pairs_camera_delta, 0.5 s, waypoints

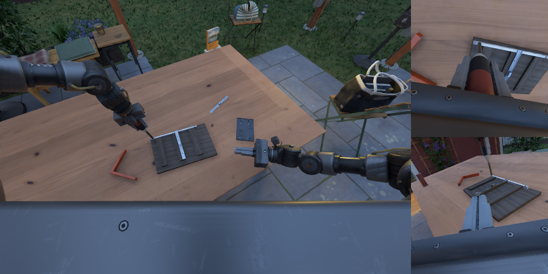R 136 58 672, -98 -10 16, 16 -85 50, 2. L -296 -49 728, 14 45 88, 93 -37 4, 32. Base. Head 0 60. Camera 752, 0 -50 -87

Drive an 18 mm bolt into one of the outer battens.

R: position x=-1 y=-1 z=+0 rotation rx=+0.0 ry=+0.8 rz=-0.5 grip=-2 | L: position x=-32 y=+8 z=-10 rotation rx=+5.5 ry=+13.1 rz=-7.3 grip=-21 | base forward=+1 left=+0 turn_left=+0.0 | head pan=+0.1 tilt=-0.1
